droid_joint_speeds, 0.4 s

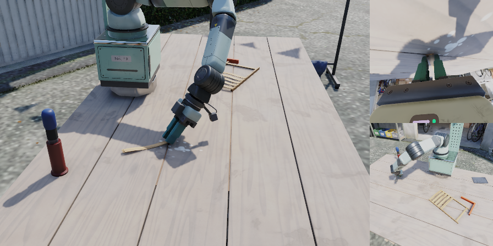R joints 9 81 -48 99 29 33 92, 223 -426 21, -53 -32 -79, 51 -86 0, 18. Camera 402 -1425 634, -11 87 -48, 99 13 0

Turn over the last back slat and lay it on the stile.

[-0.03, -0.04, -0.02, -0.04, -0.20, 0.15, -0.21, 0.86]
